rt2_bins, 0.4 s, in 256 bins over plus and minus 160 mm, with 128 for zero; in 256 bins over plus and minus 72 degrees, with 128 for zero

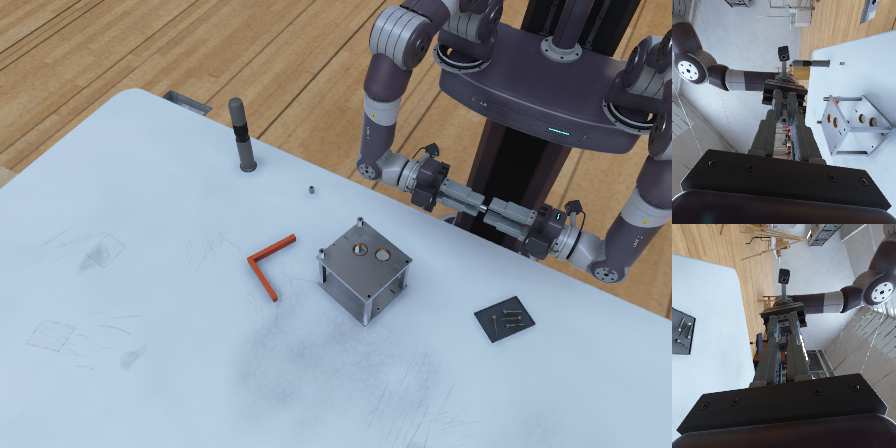R 385 -15 1043, 1 100 -1, -17 1 99, 14. L 384 24 1043, -1 -100 1, 18 -1 -98, 25. Base. Camera 1066 65 1863, -50 -29 -81, -50 87 0

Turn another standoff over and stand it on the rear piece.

0 128 128 128 128 128 128 233 128 120 128 128 128 127 188 128 128 128
